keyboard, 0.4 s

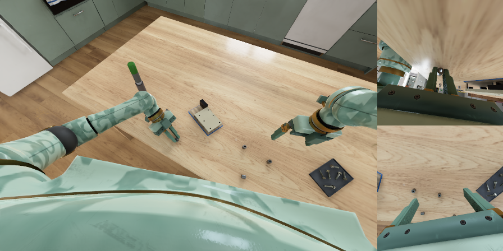R 373 460 179, 0 100 0, 98 0 -19, 110. L -61 585 235, 54 71 -45, 64 0 77, 15. Base. Camera 601, 0 89 46, 100 0 0

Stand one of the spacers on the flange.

L> d6 r23 w4 i4 e3 j4 x15
